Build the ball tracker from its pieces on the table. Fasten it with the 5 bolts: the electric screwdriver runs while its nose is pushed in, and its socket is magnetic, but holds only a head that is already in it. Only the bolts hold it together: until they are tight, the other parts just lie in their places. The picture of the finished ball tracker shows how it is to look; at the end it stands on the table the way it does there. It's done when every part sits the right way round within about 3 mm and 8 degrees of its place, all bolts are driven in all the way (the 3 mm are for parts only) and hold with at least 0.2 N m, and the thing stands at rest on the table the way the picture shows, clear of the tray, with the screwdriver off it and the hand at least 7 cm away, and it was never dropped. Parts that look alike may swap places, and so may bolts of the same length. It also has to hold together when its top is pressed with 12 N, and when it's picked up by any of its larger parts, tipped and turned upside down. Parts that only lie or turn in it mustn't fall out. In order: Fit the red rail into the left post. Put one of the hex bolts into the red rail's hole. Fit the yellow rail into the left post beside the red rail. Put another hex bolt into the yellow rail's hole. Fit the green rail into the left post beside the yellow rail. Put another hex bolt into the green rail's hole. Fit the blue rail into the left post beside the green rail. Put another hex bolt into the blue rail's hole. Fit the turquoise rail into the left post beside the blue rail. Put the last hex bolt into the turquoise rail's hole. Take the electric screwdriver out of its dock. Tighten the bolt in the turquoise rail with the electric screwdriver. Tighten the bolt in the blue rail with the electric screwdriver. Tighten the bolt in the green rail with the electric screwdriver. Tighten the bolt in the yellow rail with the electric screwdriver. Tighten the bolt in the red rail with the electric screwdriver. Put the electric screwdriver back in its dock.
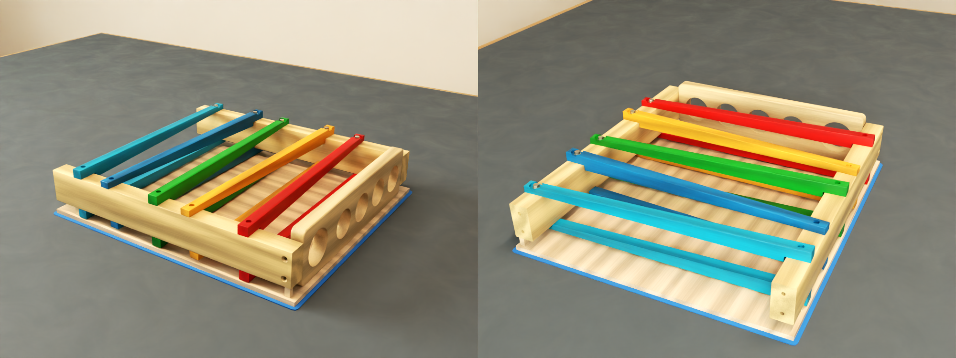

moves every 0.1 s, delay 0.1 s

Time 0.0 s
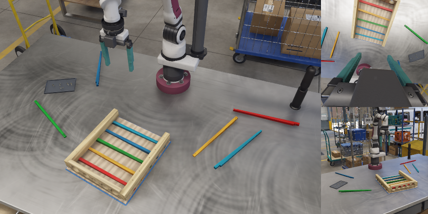C547 R460662446500600499408500539080

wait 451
R502501498500499500500
R506502495501497500495
R513505490501495500500
R521509484501492499490
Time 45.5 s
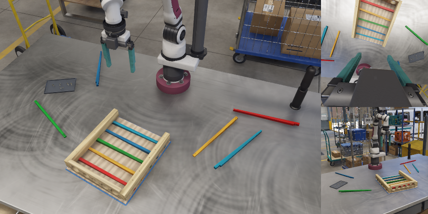C547 R462662444500600500407500536080

R530513480502489499500
R537516477503486499494
R541519476503485499500
R543520477503485499495
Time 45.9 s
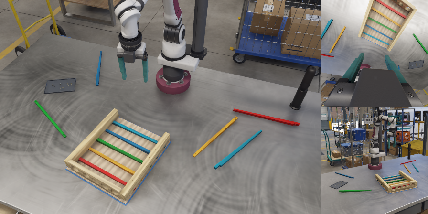C547 R476669434500600504402499519064

R545520480503485498500
R545520482502485498495
R546520484502486499500
R547520487502486499495
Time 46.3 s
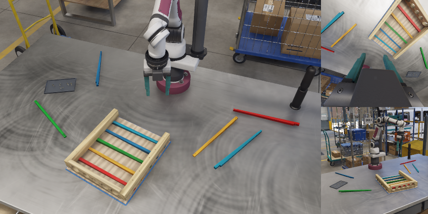C547 R495678426499600509400499496054

R548521490502486499500
R549523492502486499495
R549523494503486500500
R548522496503486500495
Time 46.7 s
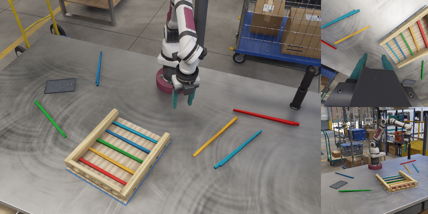C547 R516687421496599513403499475044

R547521499502486500500
R546520503502486500495
R547521507502487500500
R547523509502487500496
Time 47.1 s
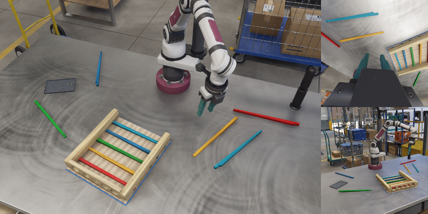C547 R537696421491598516411499455034

R546523512502486500500
R546522515502486500500
R546521516502487500500
R546522518502487500500
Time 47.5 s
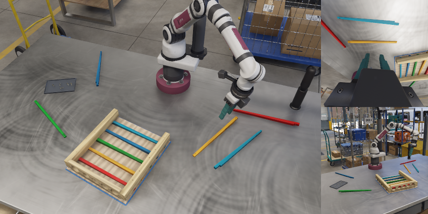C547 R557706426485597517422499438030

R545522520502487500500
R543523522502488501503
R541524524502488501500
R540525526502487501496
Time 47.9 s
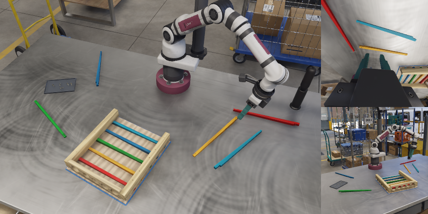C547 R576716435479596517435499424033

R539525528502488501500
R538524529501488500500
R535523528501489500500
R530522527501490501500
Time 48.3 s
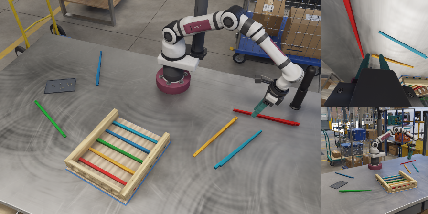C547 R593727447473595514451499413028

R524521524501491501500
R518519520501493500500
R512516514501495499500
R508513508
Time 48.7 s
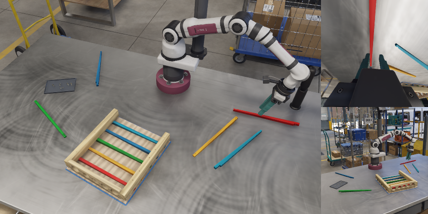C547 R602736456469594512462500407028

R505509504500499499500
R502505500
R500503499
hold
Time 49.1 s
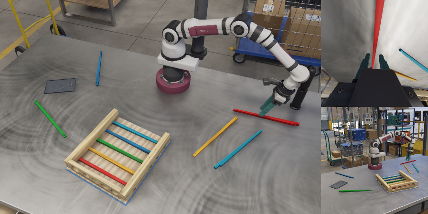C547 R604739458470595512464500407028

hold
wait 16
R499502501
R498504501500500500497
R498507502500500500507
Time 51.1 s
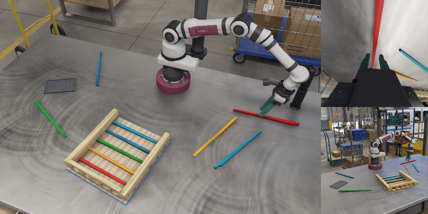C547 R604740458470595512464500407028

R497509503500500500504
R496510503
R497510502
R498507501
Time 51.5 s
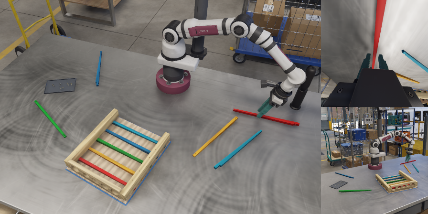C547 R602744459470595512464500407022

R498504501
R499502500
hold
R500500500500500500478
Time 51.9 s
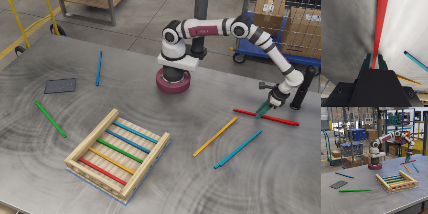C547 R602746459470595512464500407022

hold
hold
hold
hold
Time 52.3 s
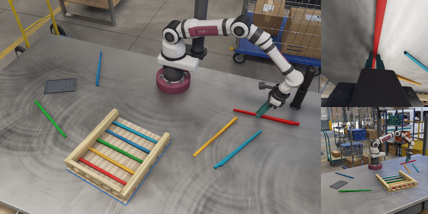C547 R602746459470595512464500407009

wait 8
R500498500
R500495500
R499491497500501500500
R497488494500503500500
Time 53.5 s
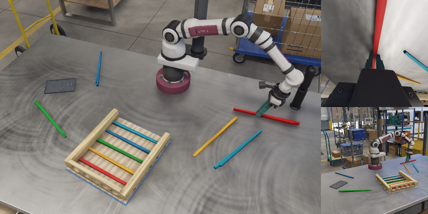C547 R602744459470595512464500407009

R493486486500508500500
R489484477500514500500
R484486467500520499500
R479489459500525498500
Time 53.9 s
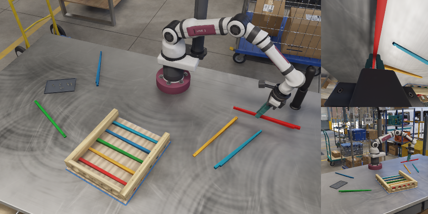C547 R598738451473595517449501414009

R474491457501528497500
R470492457501529497500
R468491458500529497500
R467491459500529496500
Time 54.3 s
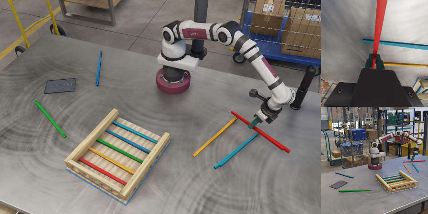C547 R586734433487595527418505443009

R465492460500529495500
R463493461500529495500
R460495463499529494500
R458497466498528493500
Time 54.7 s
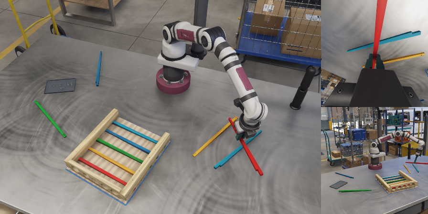C547 R569731416508595529402513485009

R456496469498528493500
R455494470498529493500
R455495472496529492500
R454496474495528492500
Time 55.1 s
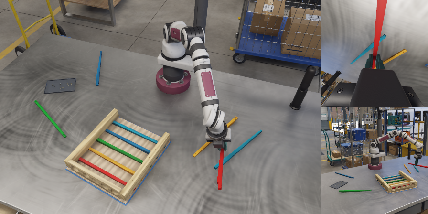C547 R550729402530594517407525528009

R453497477495528492500
R452496479494529492500
R450496482492528492500
R448496485491528493500
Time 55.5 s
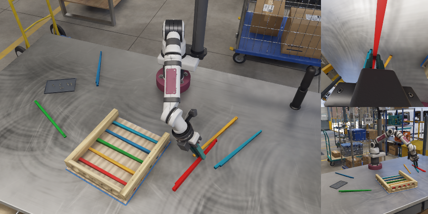C547 R529727393545589492431540561009

R448496487490528493500
R448496489489528493500
R447496492488527494500
R446497495487527495500
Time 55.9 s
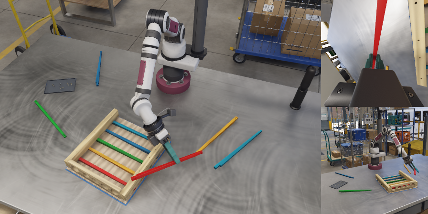C547 R506725388544580459467557575009

R446499497486527496500
R447501499486528497500
R447501500485527499500
R446501501484526500500
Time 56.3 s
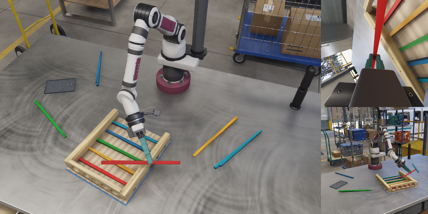C547 R482725388525565429501574568009

R449502504484525501500
R453502506485523502500
R462504506488520503500
R471505504491515503500
